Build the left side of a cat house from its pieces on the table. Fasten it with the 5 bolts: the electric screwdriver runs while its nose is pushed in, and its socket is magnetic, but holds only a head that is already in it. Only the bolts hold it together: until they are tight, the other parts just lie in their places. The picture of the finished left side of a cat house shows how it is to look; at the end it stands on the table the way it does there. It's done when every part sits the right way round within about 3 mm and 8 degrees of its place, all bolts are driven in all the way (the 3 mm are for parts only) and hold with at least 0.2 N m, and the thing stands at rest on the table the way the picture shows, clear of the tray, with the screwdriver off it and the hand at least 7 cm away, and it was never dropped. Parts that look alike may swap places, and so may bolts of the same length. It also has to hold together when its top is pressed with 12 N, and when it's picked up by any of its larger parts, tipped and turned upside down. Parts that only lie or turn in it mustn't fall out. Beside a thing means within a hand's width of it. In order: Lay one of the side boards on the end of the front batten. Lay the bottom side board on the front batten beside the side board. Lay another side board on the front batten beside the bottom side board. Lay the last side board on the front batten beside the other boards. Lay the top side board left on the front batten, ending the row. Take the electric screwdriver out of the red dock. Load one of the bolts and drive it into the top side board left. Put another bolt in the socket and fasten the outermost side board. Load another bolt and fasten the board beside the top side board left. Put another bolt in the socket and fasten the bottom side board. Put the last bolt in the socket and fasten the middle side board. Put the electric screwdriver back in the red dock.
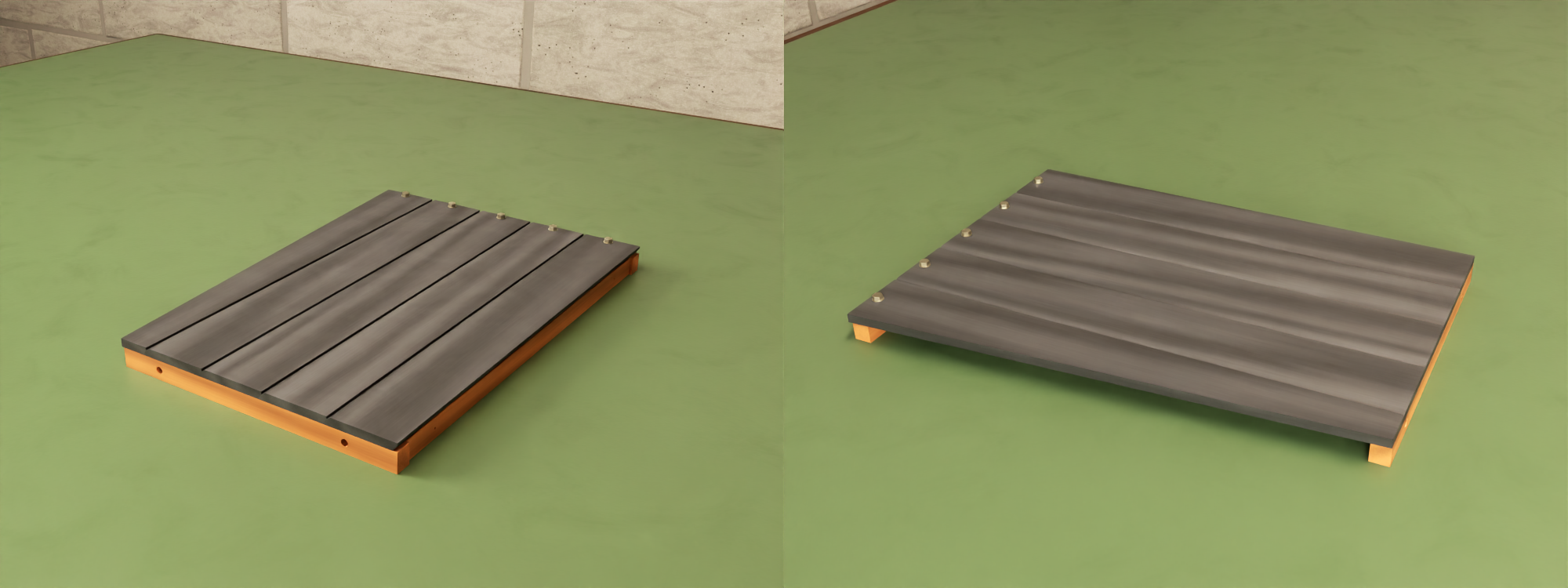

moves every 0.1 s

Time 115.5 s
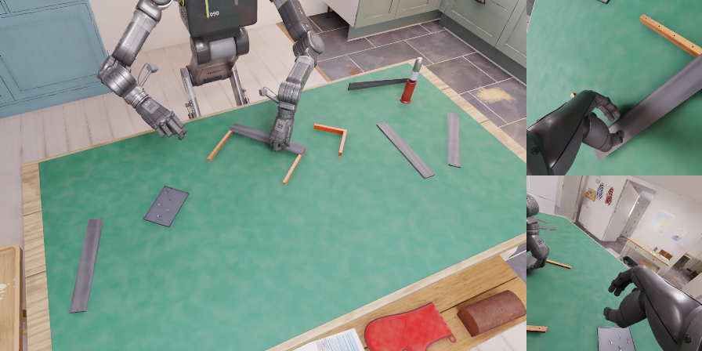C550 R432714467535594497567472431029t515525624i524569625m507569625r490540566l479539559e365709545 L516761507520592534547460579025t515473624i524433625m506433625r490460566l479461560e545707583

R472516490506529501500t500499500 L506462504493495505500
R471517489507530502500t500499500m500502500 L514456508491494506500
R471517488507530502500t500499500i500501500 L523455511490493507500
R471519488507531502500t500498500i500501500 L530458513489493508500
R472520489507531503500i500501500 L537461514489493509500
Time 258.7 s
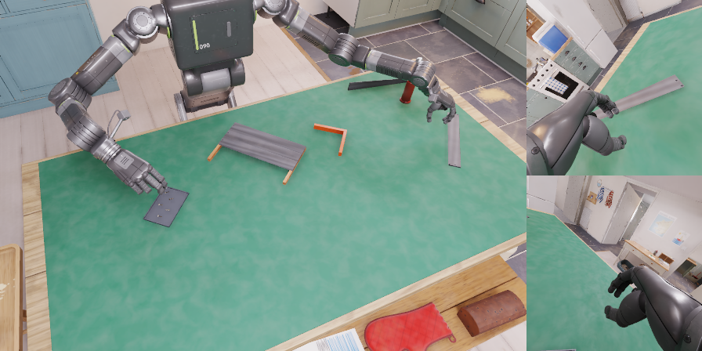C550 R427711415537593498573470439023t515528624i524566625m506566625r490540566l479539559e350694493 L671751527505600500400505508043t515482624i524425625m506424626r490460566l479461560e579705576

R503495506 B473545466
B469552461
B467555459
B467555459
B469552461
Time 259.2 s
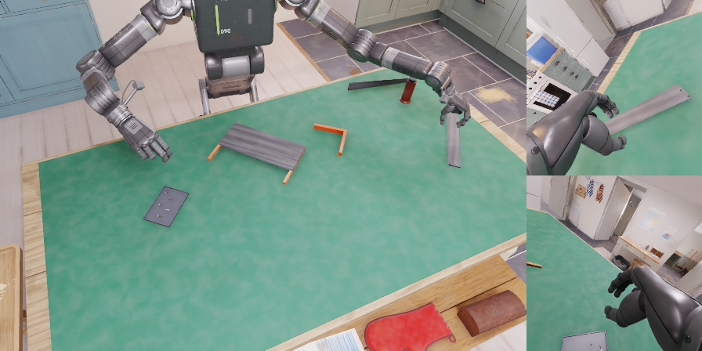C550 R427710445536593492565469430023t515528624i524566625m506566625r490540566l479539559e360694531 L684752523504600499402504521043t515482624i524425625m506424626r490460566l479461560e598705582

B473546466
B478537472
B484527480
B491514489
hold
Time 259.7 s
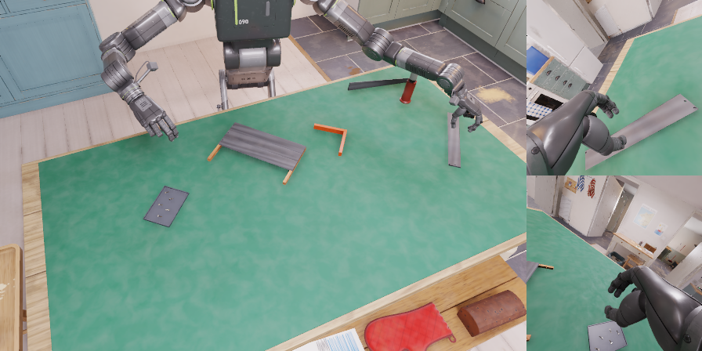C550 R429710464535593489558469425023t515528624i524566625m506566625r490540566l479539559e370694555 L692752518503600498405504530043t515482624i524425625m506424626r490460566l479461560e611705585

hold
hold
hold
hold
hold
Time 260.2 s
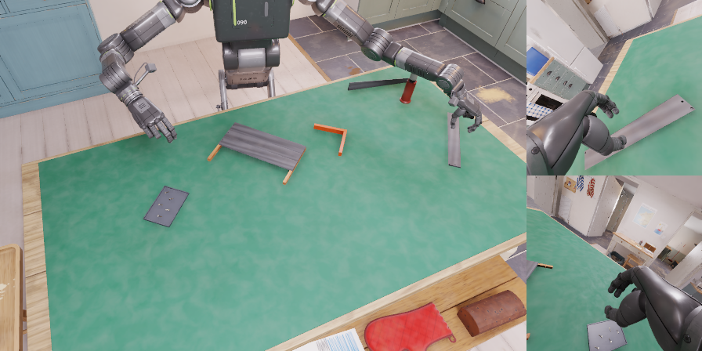C550 R428711463535593489558470424023t515528624i524566625m506566625r490540566l479539559e370694555 L691752518504600498405504530043t515482624i524425625m506424626r490460566l479461560e610705585

hold
hold
hold
hold
hold
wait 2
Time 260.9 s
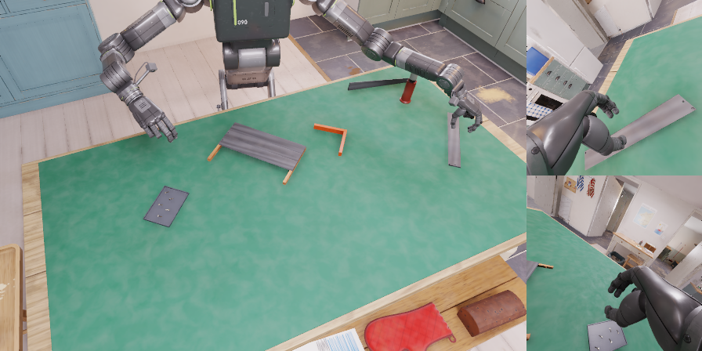C550 R428710463535593489558470424023t515528624i524566625m506566625r490540566l479539559e370694555 L691752518504600498405504530043t515482624i524425625m506424626r490460566l479461560e611705585

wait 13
L500504499
L501511497
L501518495
L501522495
L500522496
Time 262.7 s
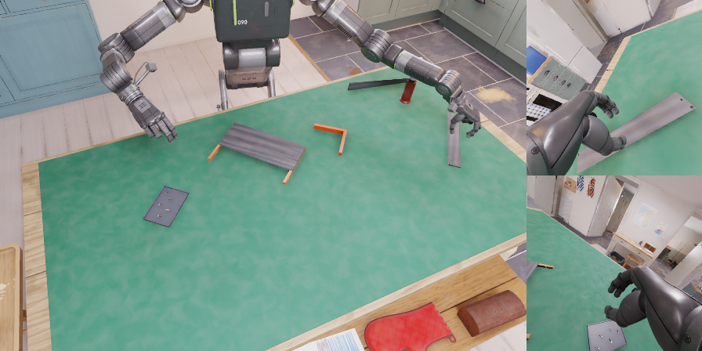C550 R428710463535593489558470424023t515528624i524566625m506566625r490540566l479539559e370694555 L691759516504600498405504530043t515482624i524425625m506424626r490460566l479461560e609704581

L499518499
L499511501
L500506502
L500502501500500500500
hold
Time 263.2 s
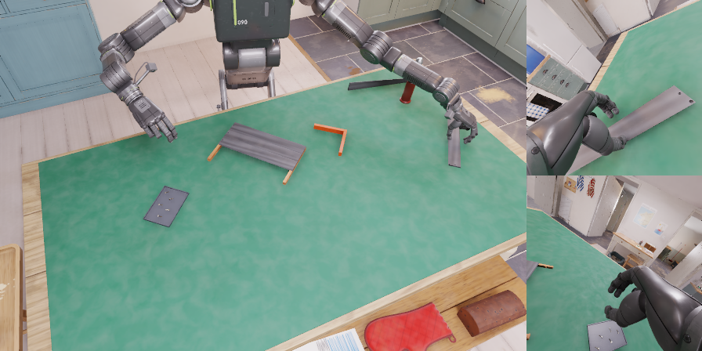C550 R428710463535593489558470424023t515528624i524566625m506566625r490540566l479539559e370694555 L691765516504600499405504530043t515482624i524425625m506424626r490460566l479461560e608704578

hold
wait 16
L499500500
L499502501
L499504501
L500504501
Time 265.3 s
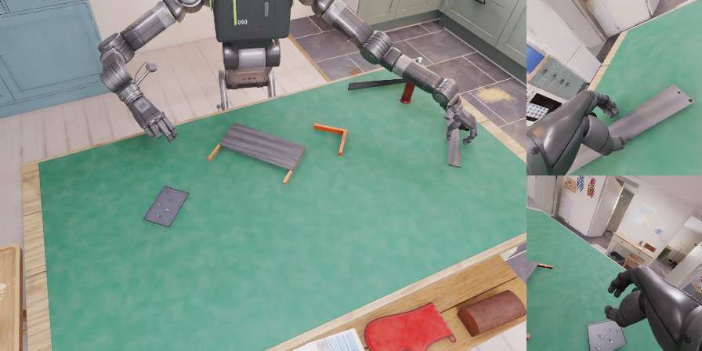C550 R428710463535593489558470424023t515528624i524566625m506566625r490540566l479539559e370694555 L691766516503600499405504530043t515483624i524425625m506424626r490460566l479461560e608704577

L500504501
L499503501t500499500
Lt500498500
hold
L499502501t500498500
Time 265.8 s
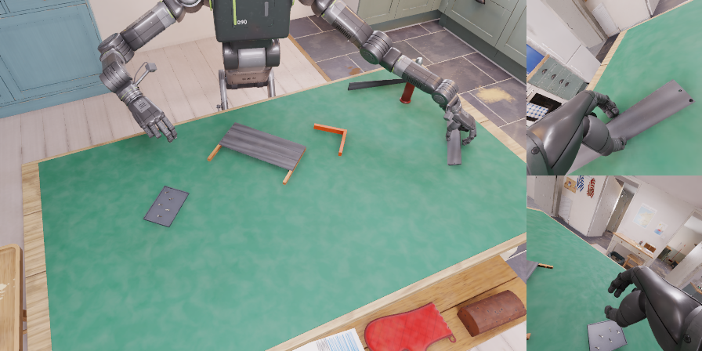C550 R428710463535593489558469424023t515528624i524566625m506566625r490540566l479539559e370694555 L691767516503600498405504530044t515483624i524425625m506424626r490460566l479461560e608703577

L498503501
hold
hold
L499503501
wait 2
L500503501t500499501
hold
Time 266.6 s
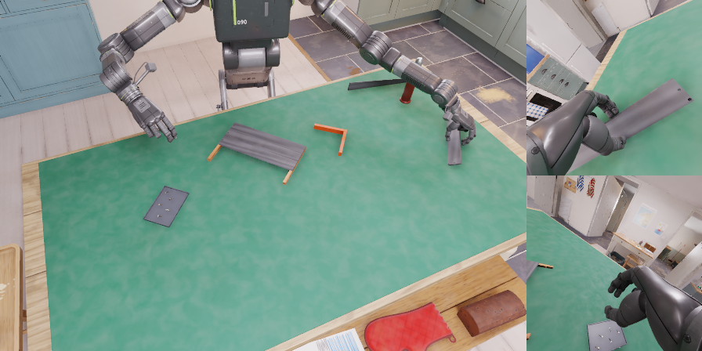C550 R428710463535593489558469424023t515528624i524566625m506566625r490540566l479539559e370694555 L691767516503600498405504530042t515482624i524425625m506424626r490460566l479461560e608704577

Lt500500501
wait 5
Lt500500499
hold
hold
hold
hold
Lt500500501
L500504501
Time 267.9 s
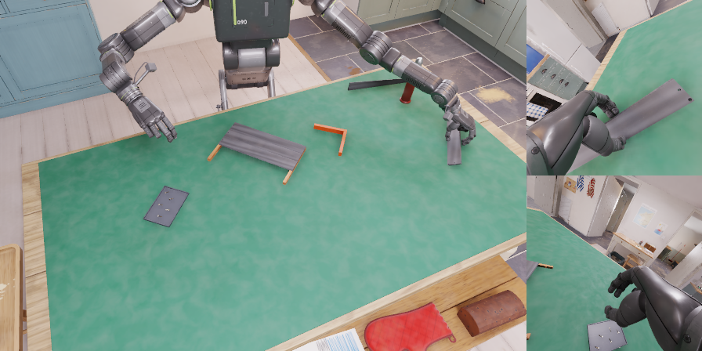C550 R428710463535593489558469424023t515528624i524566625m506566625r490540566l479539559e370694555 L691767516503600498405504530043t515482624i524425625m506424626r490460566l479461560e608704577

hold
Lt500496500i500504500m500506500
L499506501t500495500
Li500505500m500506500
L500506502i500504500m500504500
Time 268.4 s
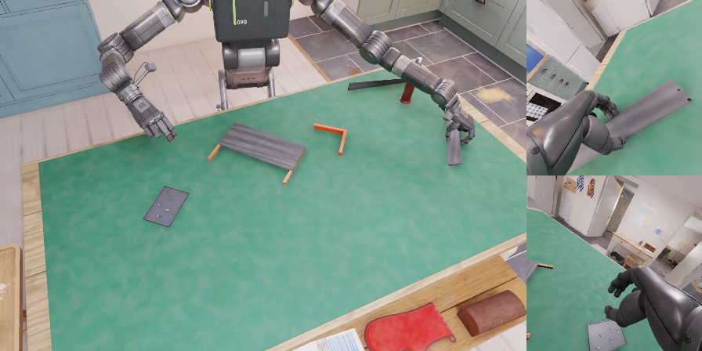C550 R428710463535593489558469424023t515528624i524566625m506566625r490540566l479539559e370694555 L690767516503600498405504530036t514481624i524429625m506431626r490460566l479461560e608704577

L500506502t501495500i500504500
L498506502i500503500
Lt501495500i500502500
L499506502t501495500
Lt501495500
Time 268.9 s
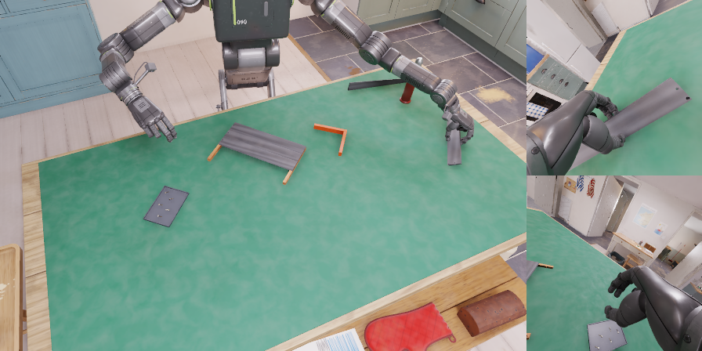C550 R428710463535593489558469424023t515528624i524566625m506566625r490540566l479539559e370694555 L690767516503600498405504530030t515478624i524433625m506433626r490460566l479461560e607705578

hold
Lt501495499i500502500m500503499
Lt501489498i499505499m500506498r500500498l500500498
Lt502482496i499508498m499508497r500500497
Lt502481495i499508498m499508497l501500497
L501506501t502482496i499506499r500500497
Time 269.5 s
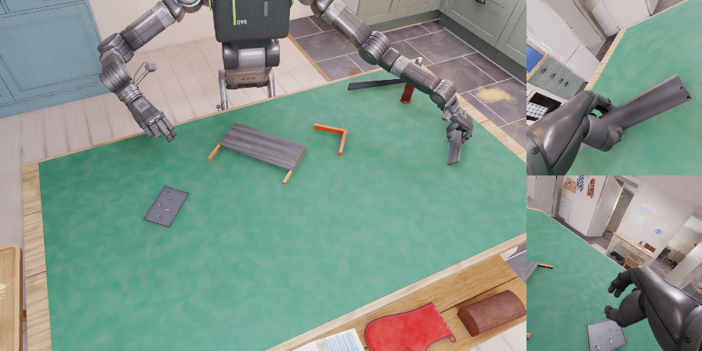C550 R428711463535593489558469424023t515528624i524566625m506566625r490540566l479539559e370694555 L690768516503600499405503530008t516464621i523441623m506442622r490460563l479461557e607705578

Lt500494499m500502500r500500497l500500498
Lt500502502i500499501m501500501l500500498
Lt500504502i501498501r500500497l500500498
Lt499506502i501498501m500500501l500500498
Li501498501m500499501r499499498l500499498
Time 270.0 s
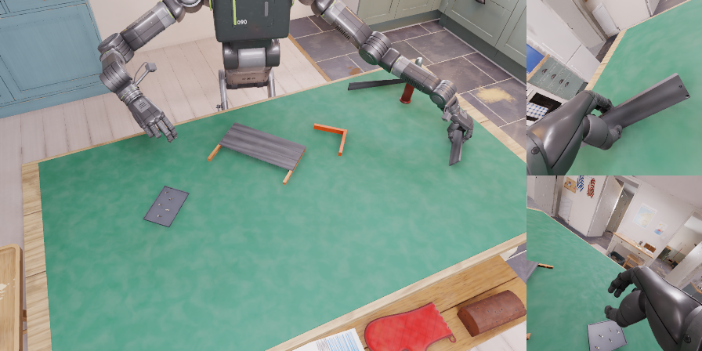C550 R428710463535593489558469424023t515528624i524566625m506566625r490540566l479539559e370694555 L690768516504600498405504530007t516463622i523441624m506441624r491460559l479460554e607705578

Lt499507502r499498500l500499499
Lt499507502r500499501l500499501
Lt499508502i500498500m500499500r500500502l500500502
Li500497501r500500503l500501502
Lm500499501r500500503l500501502
Ll500501502
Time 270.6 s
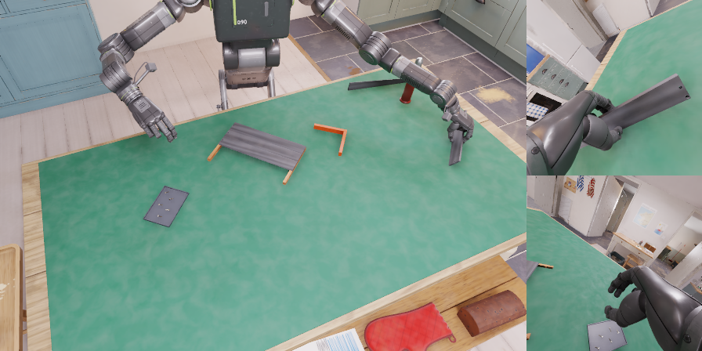C550 R428710463535593489558469424023t515528624i524566625m506566625r490540566l479539559e370694555 L690767516504600498405504530011t516465622i523440625m506440625r490459562l479460556e607705578

Lr500501502
Lt499505502i501500500m500501500l500500502
Lt499506502i500495500m500494500
Lt499505502i501500500m500501500r500500501
Lt499507502i500496500m500496500
Li500497500m500497500
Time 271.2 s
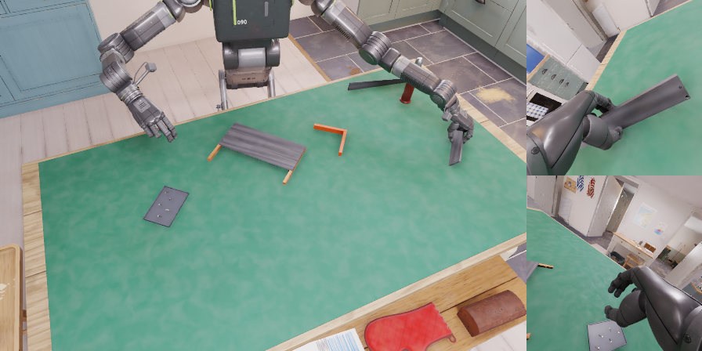C550 R428710463535593489558469424023t515528624i524566625m506566625r490540566l479539559e370694555 L690767516504600498405504530013t516465623i524437625m506438625r490460564l478461558e607705578

hold
hold
Lr500500501
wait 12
Ll501500501
hold
hold
hold
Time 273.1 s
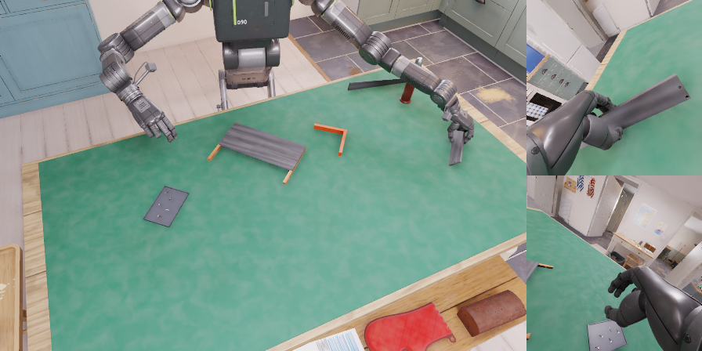C550 R428710463535593489558469424023t515528624i524566625m506566625r490540566l479539559e370694555 L690767516504600498405504530017t516466623i524434625m506434625r490460565l479461559e607705578

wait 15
L498504501m500499500
L498502501t499508501i500499500m500498500
L498499502r500500501
L499495502l500500501
L499491502t500502501i500504500m500504500
L500488501t501497500i500502500m500502500r500500499l499500500
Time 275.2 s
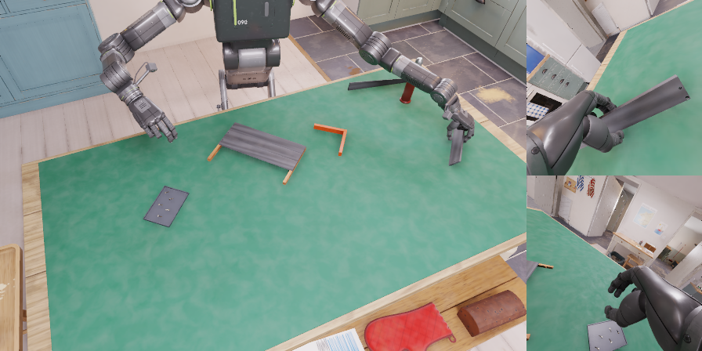C550 R428710463535593489558470424023t515528624i524566625m506566625r490540566l479539559e370694555 L690765516503600499405504530023t515472624i524434625m506434625r490460566l479461560e608706580

L500490501t501491499i499503499m500503499r500500497l500500498
L499492501t501485496i499506498m500506497l500500497
Lt501484495i499507498m500508497r500500497
Li499506499r500500497l501499497
Li500504499m499504499r500500497
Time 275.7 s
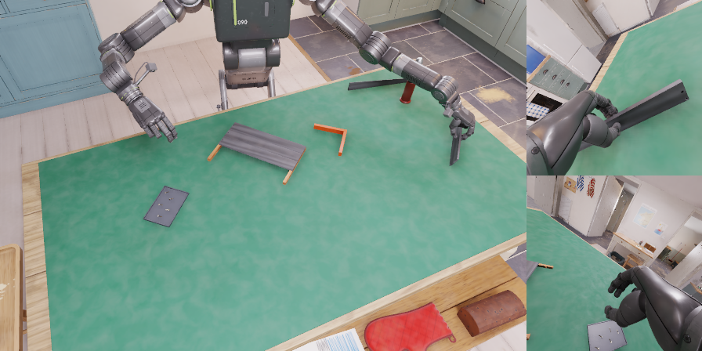C550 R428710463535593489558470424023t515528624i524566625m506566625r490540566l479539559e370694555 L690763516503600498405504530002t516458620i523441624m507440623r490460562l479460556e608706581

Lm499505499r500500497l501499498
Lt501494498i500504499r500500497l500500498
Lm500506498l500500498
Lt501493498r500499497l500500498
L500498501t501492498i499504499l500499498
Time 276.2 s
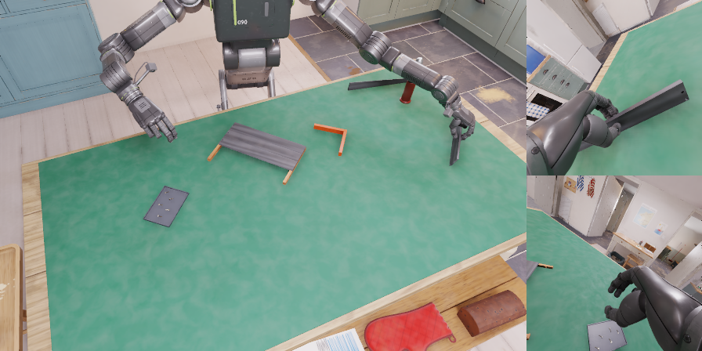C550 R428710463535593489558470424023t515528624i524566625m506566625r490540566l479539559e370694555 L690763516504600499405504530002t516458621i523442624m506441623r490459558l479459552e608706581

L500497501m500506498
L499496501t501491497i499505499r499499499
L499494501m500507498l500499499
L499492500r500498499
L499490500t500490496i500506498
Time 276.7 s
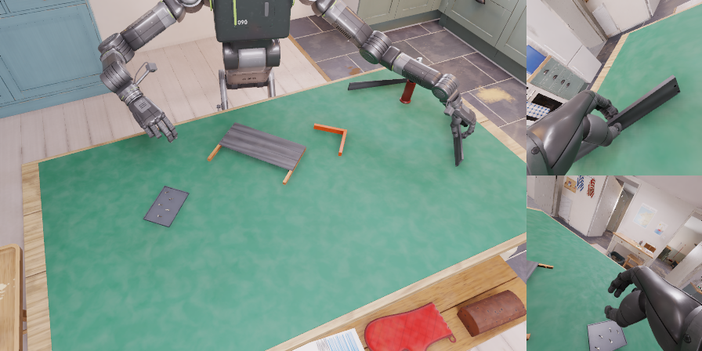C550 R428710463535593489558470424023t515528624i524566625m506566625r490540566l479539559e370694555 L690761516504600499405504530001t517458622i523442624m507443624r490457556l478458551e608706582

L498492501t500489496
L499495501
Li499506498
Lm499506498
Li499507498
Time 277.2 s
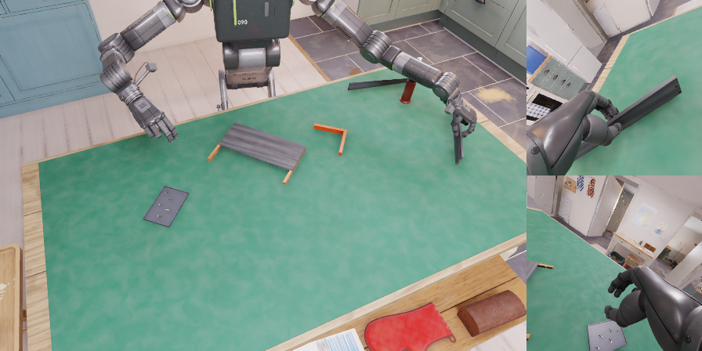C550 R428710463535593489558470424023t515528624i524566625m506566625r490540566l479539559e370694555 L690760516504600499405504530001t516458622i523442624m506442624r490457556l478458551e609706582

hold
Lt500488495m500506497
hold
hold
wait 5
Li498507498
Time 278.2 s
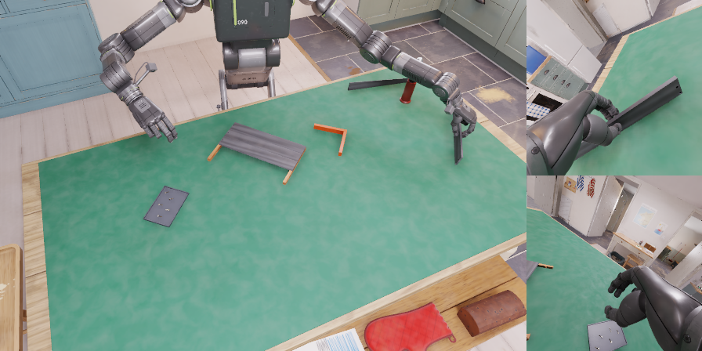C550 R428710463535593489558470424023t515528624i524566625m506566625r490540566l479539559e370694555 L690760516503600499405504530001t516458622i524443624m507443624r490457556l478458551e609706582

hold
hold
Lt500487495
hold
Lm499506497
hold
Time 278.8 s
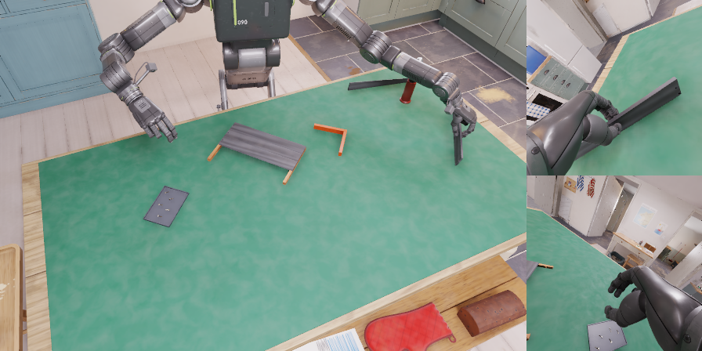C550 R428710463535593489558470424023t515528624i524566625m506566625r490540566l479539559e370694555 L690760516503600499405504530000t516458622i523443625m506443624r490457556l478458551e609706582

hold
R502499501502501499500 L499496501
R505500502505502498500t500499500 L500494501
R510501503510503497500 L500489501
R514502504514504496500m500501500 L500484500
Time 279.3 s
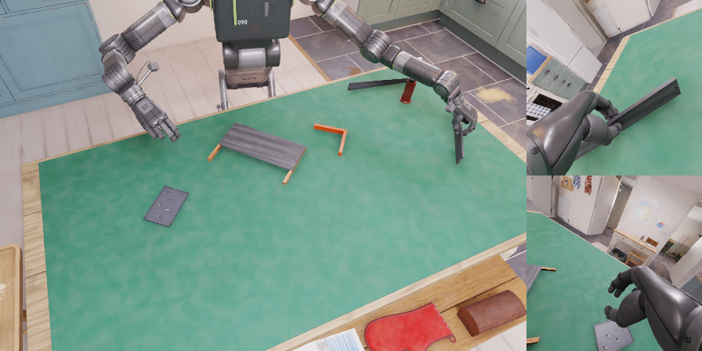C550 R431711464538593497555475420024t515527624i524566625m506566625r490540566l479539559e371694553 L690757516504600499405504530000t516458622i523443625m506443624r490457556l478458551e609706583

R517501504518505494500 L499476500500502500500e501499502
R519502504519506493500t500499500i500501500 L498469500499503500500t500487495
R519502504520506494500 L494461500496508500500
R520504504520506494500 L490456500492513500500
R520502504520507494500 L481455500489519500500
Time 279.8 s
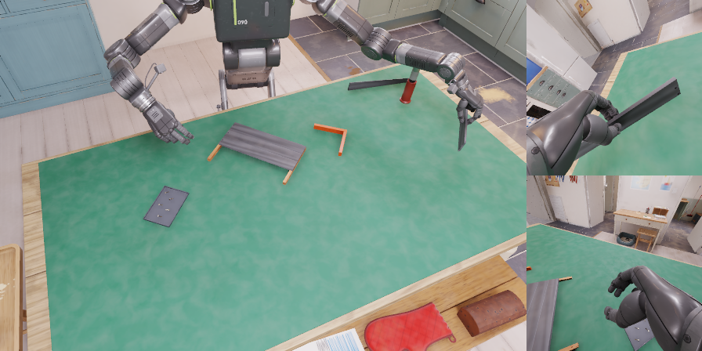C550 R442712466549584523545499411026t514526624i524567625m506567625r490540566l479539559e377694546 L687740515503600491410507542000t516458623i523443625m506443624r490457556l478458551e611706589

R519503504519507494500m500501500 L471458499487522501500i499508497
R518503505519506494500 L461465498486524501500
R518504506519506494500t501499500i500501500 L454472498485525501500
R519503506520506494500 L448480497485525500500
R520504506520506494500 L446487496486524500500
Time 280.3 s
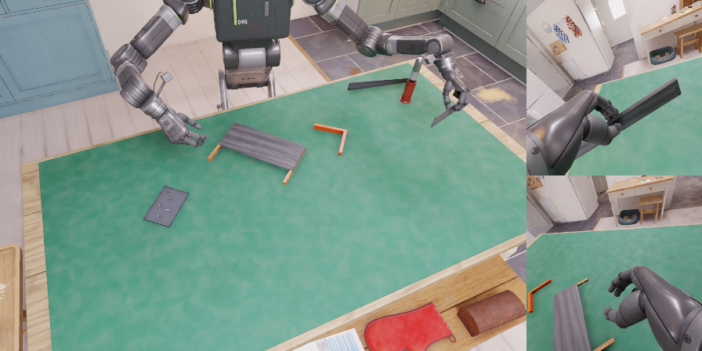C550 R453713470561567543536525410028t515526624i524568625m506568625r490540566l479539559e383696541 L665725513495594468433521572000t516458623i523443625m506443624r490457556l478458551e610713605

R520504506520506494500 L445491496486522501500
R521504506520507494500m500501500 L444493496486521501500
R521503506519507494500 L444494497487520501500
R520503507519506494500t500499500i500501500 L443496497487520501500
R520504506520506495500 L444495496487520501500m500506498
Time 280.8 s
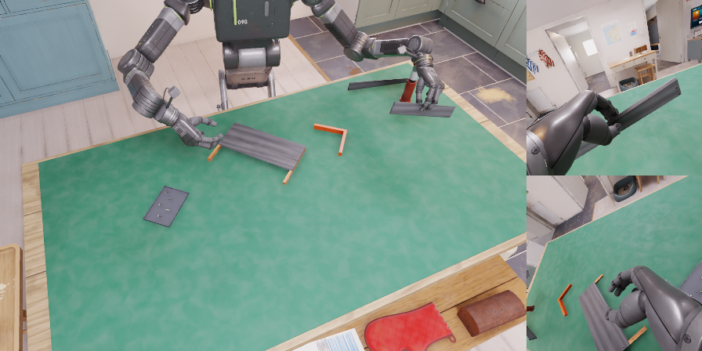C550 R464714473572542555531552420029t515525624i524569625m506569625r490540566l479539559e389699537 L637722511480585452461538584000t516458623i523443625m506443624r490457556l478458551e600724613

R520505506520506495500 L446495495487520501500t499487495
R520505505520507494500 L447494493487520500500
R520504506520506494500m500501500 L447495493487520501500
R520505507520506495500 L446494494486519501500
R521505507520506495500t500499500e508507499 L446495495486519501500t500487495
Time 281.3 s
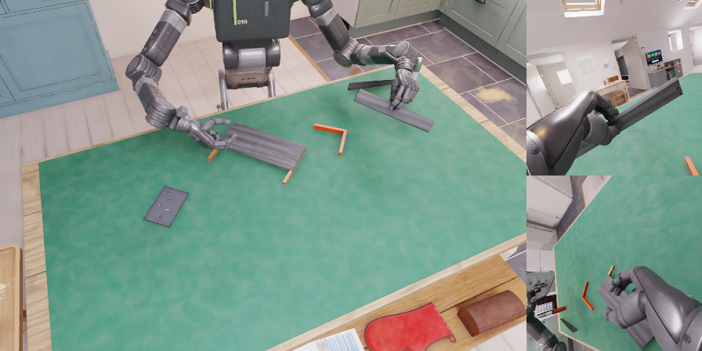C550 R475716476581515557529574439030t515525624i524569625m506570625r490540566l479539559e395703535 L609719508462573443489557581000t515458623i523443625m506443625r490457556l478458551e591732614

R521506507520507495500 L445494493486519501500
R521505506520507494500i500501500 L444494491486520501500
R521505506519506494500 L446493490487519500500
R521504507520506495500 L447495491487519500500
R522504508520506495500 L446495492486519501500
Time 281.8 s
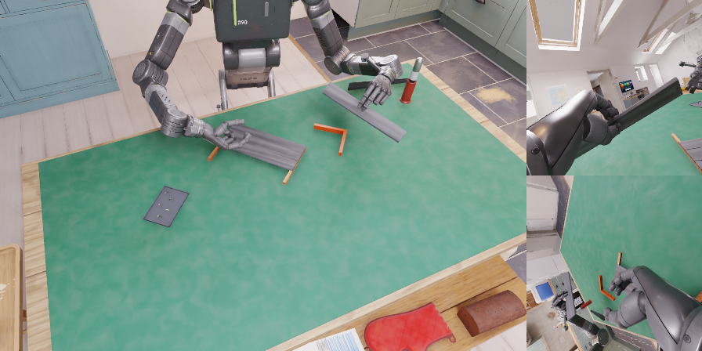C550 R486717479587488548531588465031t515524624i524570625m506570625r490540566l479539559e400708536 L581715504442560444513574565000t516458623i523443625m506443625r490457556l478458551e581737608

R521503508520507495500t500499500m500501500 L444496493486519502500e474510479
R520502508520506495500 L444495493486518501500
R520500509519506495500 L443494492486518501500
R521500509516505496500 L446494493486518501500
R520499509512504497500 L447494494486518501500
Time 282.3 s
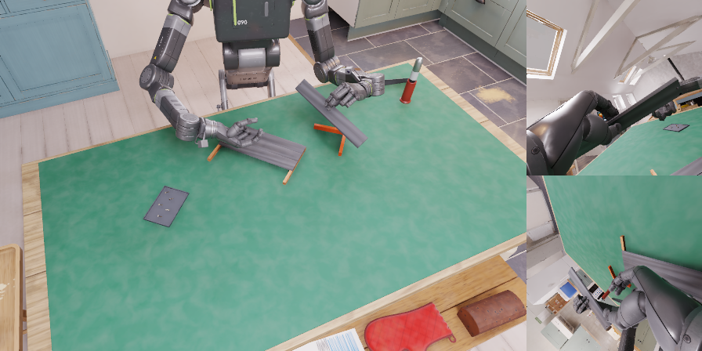C550 R497718482589468532536593490032t515523624i524570625m506571625r490540566l479539559e404714538 L552712501425545452528588538000t516458623i523443625m506443625r490457556l478458551e569741597

R520498508508502498500 L448495493485518501500e490498478
R520496508 L448496492485518501500e497495478
R519495507 L449497492486518501500e501493477
R517494506 L451496493487517501500e502492476
R513494505 L460496495489513501500
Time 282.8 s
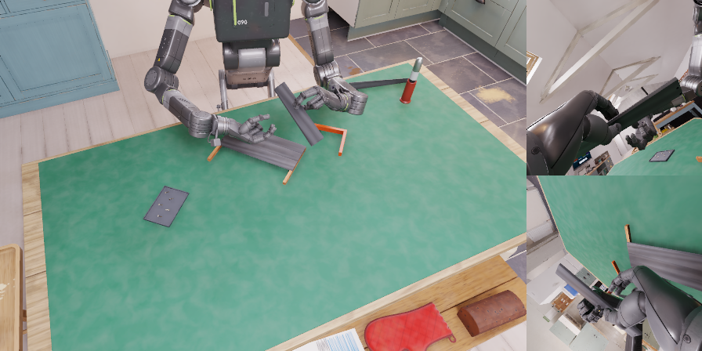C550 R507716484589466529538592494032t515523624i524570625m506571625r490540566l479539559e408716538 L526710498411533468533594506000t516458623i523443625m506443625r490457556l478458551e567739586

R508495504 L472496498492509501500e496496485
R504497503 L485497501
hold
hold
L500499501t501487494
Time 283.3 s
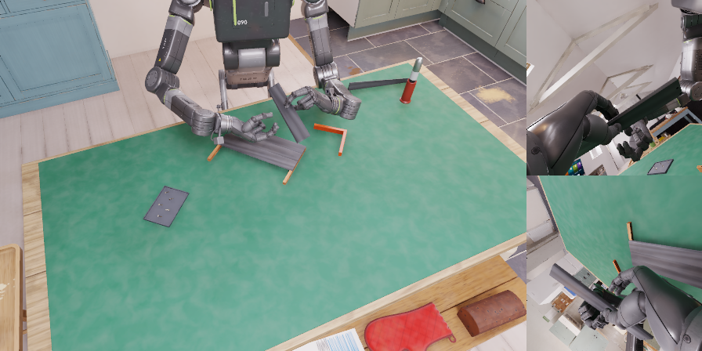C550 R508715485589466529537593494032t515523624i524570625m506571625r490540566l479539559e409716538 L520709498410531471533595500000t516458623i523443625m506443625r490457556l478458551e565738582

hold
Lm500507496
hold
hold
Lt500487495m499506498
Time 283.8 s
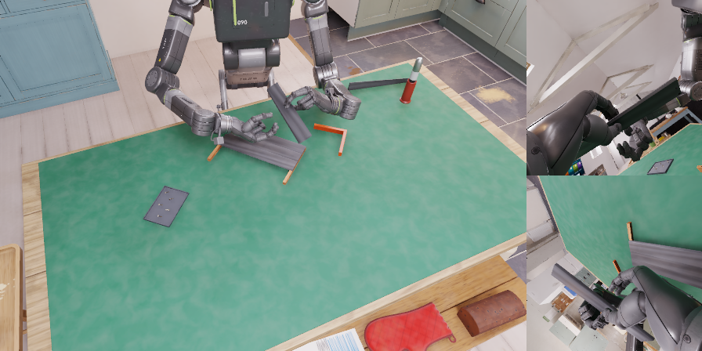C550 R508715485589466529538593494032t515523624i524570625m506571625r490540566l479539559e409716538 L520709498410531471533595500000t516458622i523443625m507443624r490457556l478458551e565738582

hold
hold
Lm500506497
hold
hold
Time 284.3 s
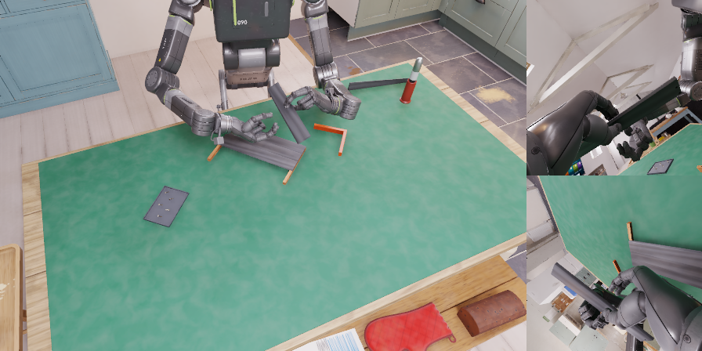C550 R508715485589466529538593494032t515523624i524570625m506571625r490540566l479539559e409716538 L520709498410531471533595500000t516458623i523443625m507443625r490457556l478458551e565738582

hold
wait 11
R504497501
R511495502500500501500
R517494503500499502500
R517494505
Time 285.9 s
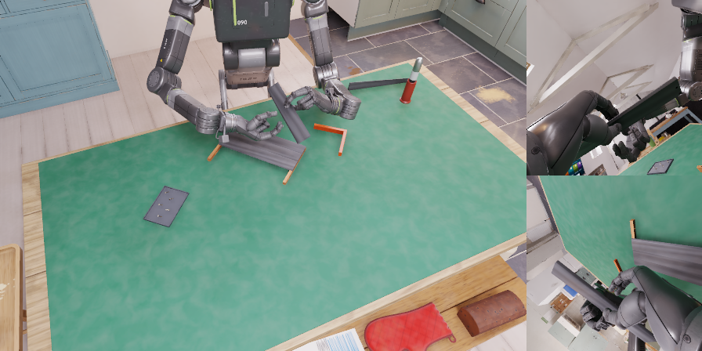C550 R513714486590467530536593495032t515523624i524570625m506571625r490540566l479539559e411715536 L520709498410531471533595500000t516458623i523443625m507443625r490457556l478458551e565738582

R515495506
R513495506
R511495504t500504500i500496500m500495500
R507496502
R504497502t500509500i500491500m500491500
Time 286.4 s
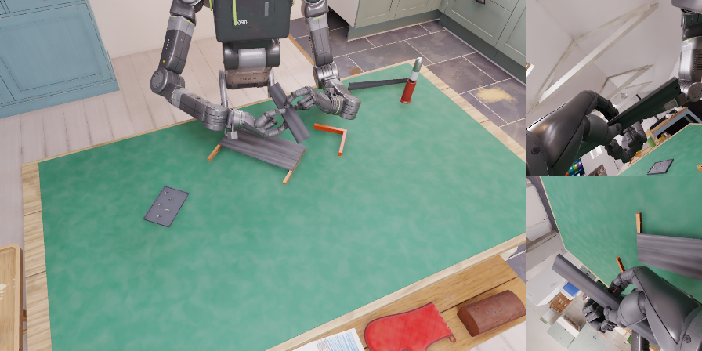C550 R518712487590467530536593495025t515527624i524567625m506566625r490540566l479539559e414715535 L520709498410531471533595500000t516458623i523443625m507443625r490457556l478458551e565738582

R503497502t500508500i500496500m500495500
R501497502t500503500i499496500m500495500 Lt501486495
R500497501t500502500i499497500m500497500 Li499507498
Ri500499500m500499500
Rt501508498i500497499m500497498r500500499l500501499 Li499507497
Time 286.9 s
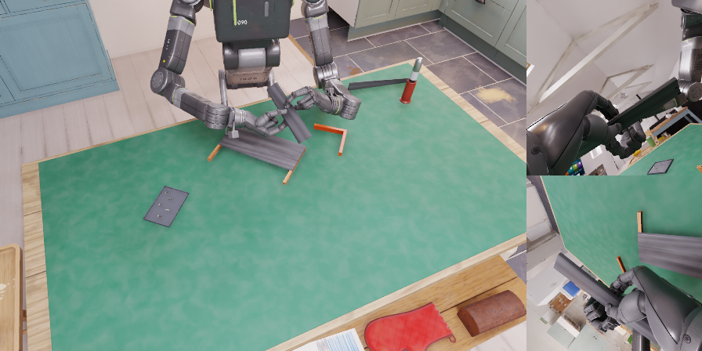C550 R519711487590467530536593495013t515533624i524561625m506560625r490540566l479539559e415715535 L520709498410531471533595500000t516458623i523443625m507443625r490457556l478458551e565738582

Rt501513496i499494498m500494497r500500497l500500497
Rt501517494i499492497m500492496
Ri499493498r500500497l500500497
Rt501511496m499494498r500500497l501501498
Ri499494498l501501498
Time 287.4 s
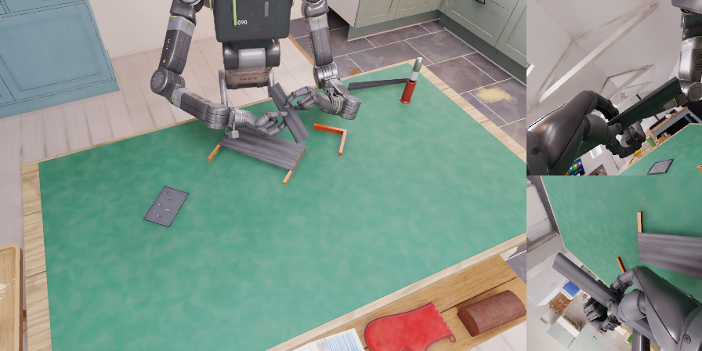C550 R519711487590467530536593495001t516541622i523557624m506556623r490540561l480540555e415715535 L520709498410531471533595500000t516458623i523443625m507443625r490457556l478458551e565738582

Rt501511496i499493498r500500497l500500498
Rt501512496m500494498l500500498 Lt501487494
Rr500501497l500500498
Rt501513495i498492497m500493497l500501498 Lm499507496
Rr500501498
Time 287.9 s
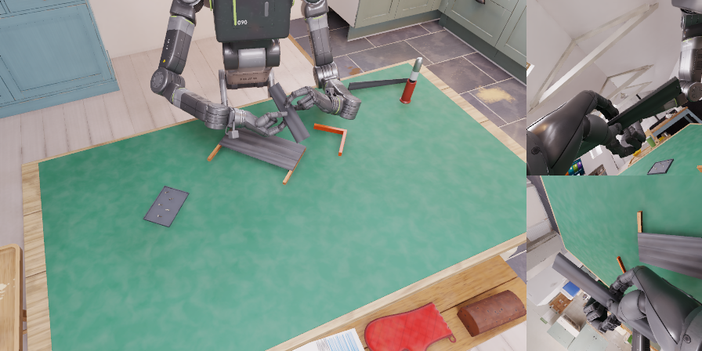C550 R519711487590467530536593495000t516541622i523557624m506556624r490541558l479540552e415715535 L520709498410531471533595500000t516458623i523443625m507443624r490457556l478458551e565738582

Rm499492497
Rr499501499l500501499
hold
Rr499501499l499501499
Rr500501499
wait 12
Rm500492496 Lt500491496i499505498m500504498
Lt500498500i500501500m500501500
Lt500501500i500499500m500499500
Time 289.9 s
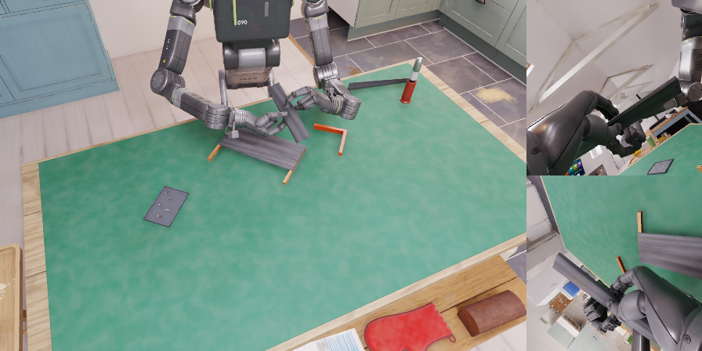C550 R519711487590467530536593495000t516541622i523557624m506555624r490543556l478542550e415715535 L520709498410531471533595500001t516459623i523442625m507442624r490457556l478458551e565738582

Lt500501500i500499500m500499500
Ri499492498 Lt500502500i500498500m500498500
Lt500502500i500497500m500498500
Lt500503500i500497500m500497500
R500499501 Lt500505500r500501502l500501501
